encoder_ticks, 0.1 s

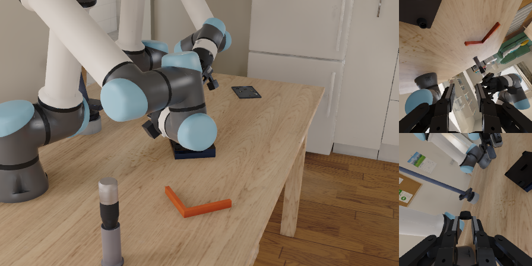R joints -20 18 102 41 67 -116, 393 -298 231, -71 68 -18, 47 26 -84, 20. L joints 21 10 130 172 36 -83, 395 -59 212, 1 -86 -51, 86 -25 44, 36. Camera 890 -1310 658, -31 86 -39, 94 35 2
1817,2249,3211,2517,2805,724,20,2284,2159,3532,4004,2461,1103,36

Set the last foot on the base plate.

1866,2280,3237,2517,2718,661,0,2284,2159,3532,4004,2460,1103,36
